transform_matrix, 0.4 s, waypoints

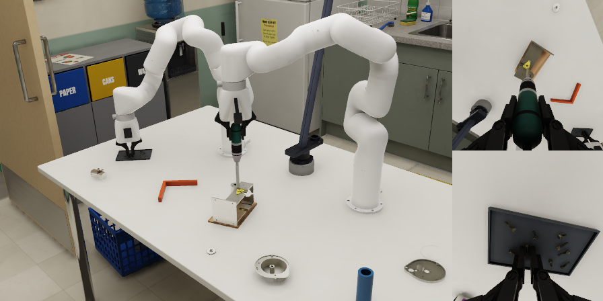R 387 -626 28, 2 3 -100, -87 49 0, 8. L 384 38 301, 0 0 -100, 78 -62 0, 33. Camera 1446 1161 953, -61 -67 -42, -73 69 -5
right matrix: -0.494 -0.869 0.016 0.387 -0.869 0.495 0.028 -0.626 -0.032 0.000 -0.999 0.028; gripper: 0.008
left matrix: 0.623 0.782 0.000 0.384 0.782 -0.623 0.003 0.038 0.002 -0.001 -1.000 0.301; gripper: 0.033

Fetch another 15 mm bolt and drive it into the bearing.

right matrix: -0.491 -0.871 0.020 0.387 -0.870 0.491 0.031 -0.626 -0.037 -0.002 -0.999 0.028; gripper: 0.003
left matrix: 0.626 0.780 0.002 0.384 0.780 -0.626 0.005 0.038 0.005 -0.002 -1.000 0.302; gripper: 0.000
